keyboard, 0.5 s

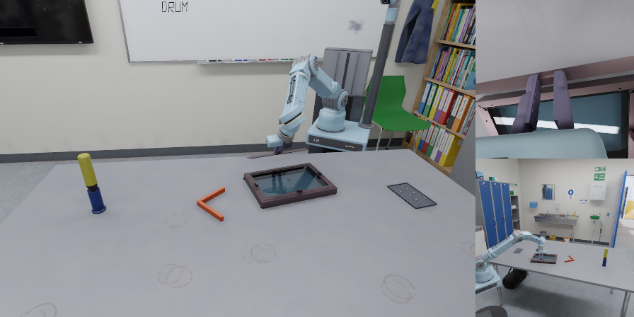R 185 560 1108, -13 91 40, 95 0 30, 16. Base. Camera 1414, 0 48 88, 100 0 0

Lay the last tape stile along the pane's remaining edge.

> d1 f10 s28 x16
